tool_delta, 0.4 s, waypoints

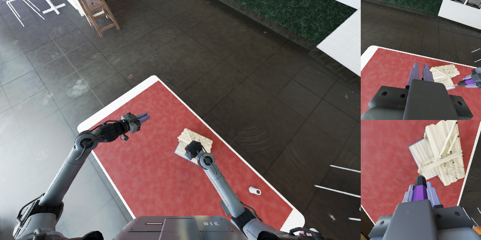R 68 821 81, 0 100 0, 65 0 76, 31. L -190 621 264, 60 53 60, 71 0 -71, 13. Base. Head 0 69. Camera 1125, 0 93 36, 100 0 0

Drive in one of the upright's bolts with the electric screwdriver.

R499500504500500500490 L500500500 B500500500 E501500
